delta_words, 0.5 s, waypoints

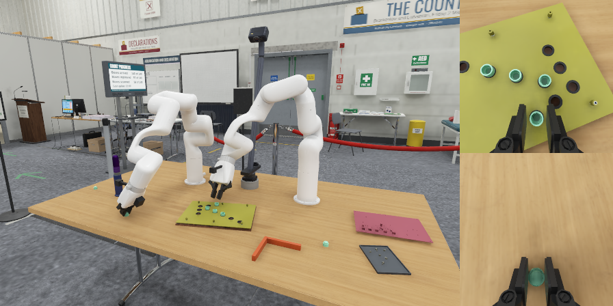R -464 516 1128, -48 82 31, 53 -1 85, 19. L -65 475 1204, -30 82 -49, -86 0 52, 24. Camera 547, 0 23 97, 100 1 0

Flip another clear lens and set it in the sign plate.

R up 4 close 8 L right 6 up 23 near 35 tipaway 3 ccw 7 tipright 3 open 10
